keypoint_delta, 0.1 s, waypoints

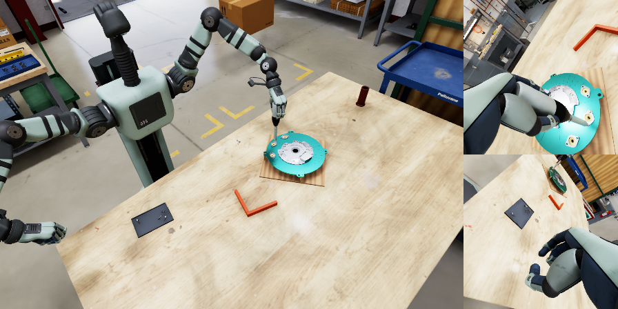R -605 788 422, 0 100 0, 92 0 40, 7, tips 14 25 91, 15 54 92, 6 36 62, -8 34 55. L 136 774 968, -2 100 -6, -43 4 90, 27, tips 13 -19 104, 19 -59 105, 5 -58 105, -8 -36 47. Base. Camera 983, -5 72 69, 100 7 0

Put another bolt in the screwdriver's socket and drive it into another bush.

R501500499498500502498500502t500500500i500501500m500500499r500500500 L500503500506499486493501514t503471490i499515496m500513495r500500500 B500500500
